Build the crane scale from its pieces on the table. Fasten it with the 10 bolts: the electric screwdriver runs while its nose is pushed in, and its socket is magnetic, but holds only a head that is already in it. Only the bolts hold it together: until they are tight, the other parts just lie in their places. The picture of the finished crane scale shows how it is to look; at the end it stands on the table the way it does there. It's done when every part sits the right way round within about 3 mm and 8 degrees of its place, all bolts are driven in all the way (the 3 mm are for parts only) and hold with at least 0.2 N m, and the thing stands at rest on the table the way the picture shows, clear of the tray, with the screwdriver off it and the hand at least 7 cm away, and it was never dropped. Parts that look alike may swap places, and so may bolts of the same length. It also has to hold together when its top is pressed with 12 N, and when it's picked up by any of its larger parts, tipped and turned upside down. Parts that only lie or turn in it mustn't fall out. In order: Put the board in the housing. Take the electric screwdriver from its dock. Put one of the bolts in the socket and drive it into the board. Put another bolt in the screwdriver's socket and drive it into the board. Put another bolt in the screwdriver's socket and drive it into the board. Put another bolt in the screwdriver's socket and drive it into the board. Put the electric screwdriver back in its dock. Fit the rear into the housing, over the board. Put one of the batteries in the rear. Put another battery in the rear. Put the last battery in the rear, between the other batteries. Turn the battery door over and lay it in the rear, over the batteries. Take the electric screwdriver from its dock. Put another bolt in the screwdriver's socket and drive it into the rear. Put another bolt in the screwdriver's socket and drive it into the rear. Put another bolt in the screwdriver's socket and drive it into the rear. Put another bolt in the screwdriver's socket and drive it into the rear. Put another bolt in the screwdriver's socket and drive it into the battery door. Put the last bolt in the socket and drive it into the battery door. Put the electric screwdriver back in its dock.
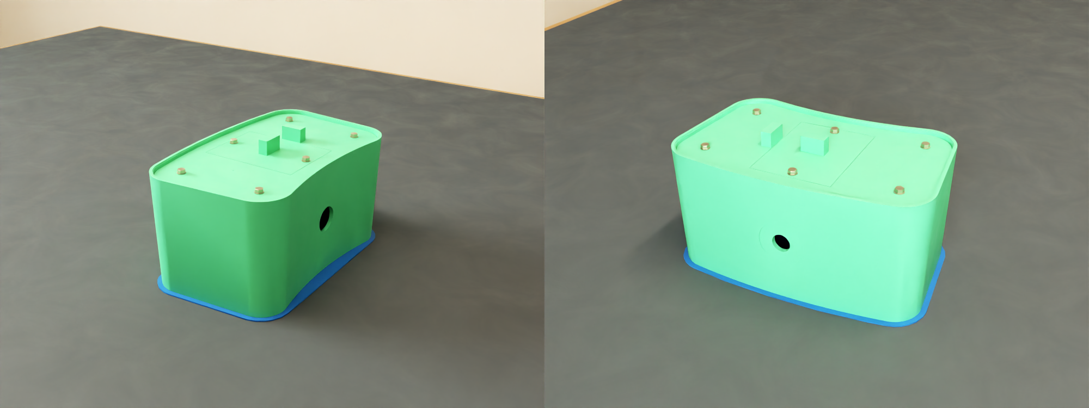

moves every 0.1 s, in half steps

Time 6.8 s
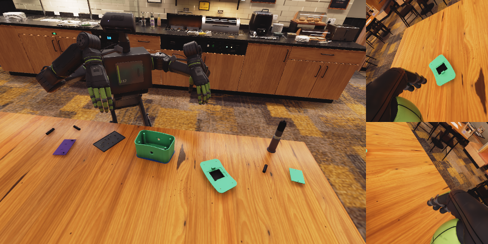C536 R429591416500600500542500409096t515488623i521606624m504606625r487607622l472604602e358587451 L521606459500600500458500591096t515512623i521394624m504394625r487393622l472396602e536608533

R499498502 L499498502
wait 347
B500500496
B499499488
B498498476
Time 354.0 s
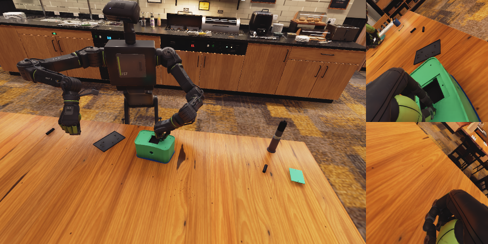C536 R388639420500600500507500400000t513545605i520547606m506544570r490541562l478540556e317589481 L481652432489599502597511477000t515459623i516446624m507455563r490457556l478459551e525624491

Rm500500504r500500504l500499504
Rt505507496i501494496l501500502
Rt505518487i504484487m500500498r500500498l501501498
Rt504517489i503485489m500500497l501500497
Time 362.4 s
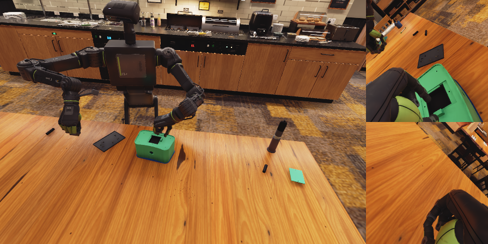C536 R388639420500600500507500400000t515543606i519551608m506544569r490541561l478540555e317589481 L481644432490599503597510477012t515472624i515435625m506456574r490460566l478461559e525621490

L502472501e506480494
L502480501
L501492503
hold
hold
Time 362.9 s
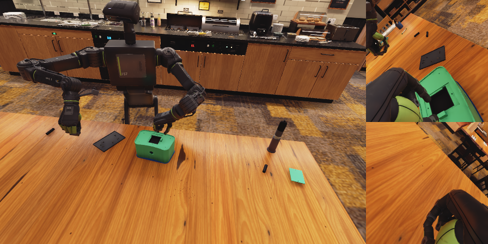C536 R388639420500600500507500400000t515543606i519551608m506544569r490541561l478540555e317589481 L481641432490599503597510477012t515472624i515435625m506456574r490460566l478461559e526619489

B500501498
B499506491
B499516478
B499526464
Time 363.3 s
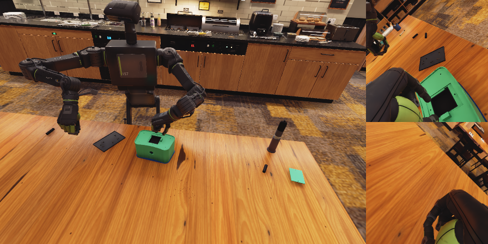C536 R385639423500600500503500400000t515543606i519551608m506544569r490541561l478540555e318589486 L479641430490599503596510472012t515472624i515435625m506456574r490460566l478461559e527619487

B499534453
B498541443
B498546435
B499550430
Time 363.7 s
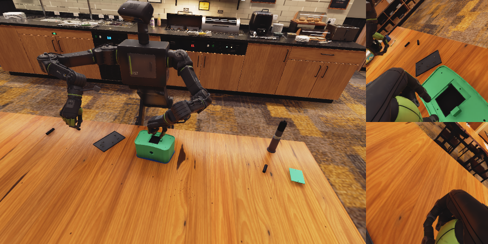C536 R382638435500600500485500401000t515543606i519551608m506544569r490541561l478540555e326589507 L476641425491599505589510456012t515472624i515435625m506456574r490460566l478461559e532619473

B499552427
B499551427
B499549431
B499545437
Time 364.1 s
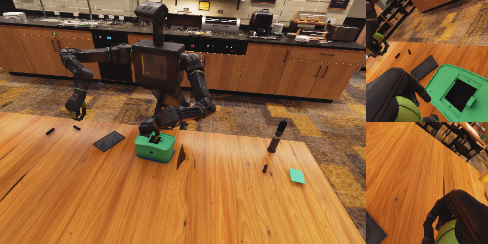C536 R380639450500600500463500407000t515543606i519551608m506544569r490541561l478540555e341589533 L469641419492599507577511437012t515472624i515435625m506456574r490460566l478461559e534619454

B499539445
B499532455
B499523467
B499513480
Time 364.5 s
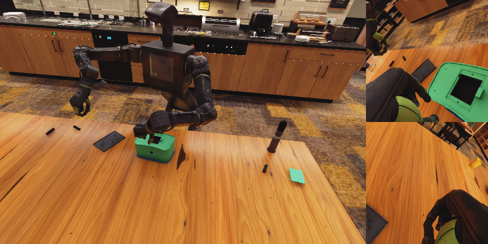C536 R380639458500600500452500412000t515543606i519551608m506544569r490541561l478540555e353589547 L465641417493599508569511428012t515472624i515435625m506456574r490460566l478461559e533619441

hold
hold
hold
hold
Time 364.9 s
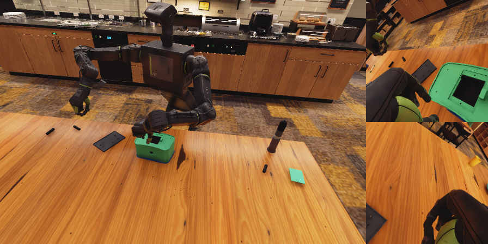C536 R379639459500600500452500413000t515543606i519551608m506544569r490541561l478540555e354589548 L464641417493599508568510428012t515472624i515435625m506456574r490460566l478461559e533619440

hold
hold
hold
hold
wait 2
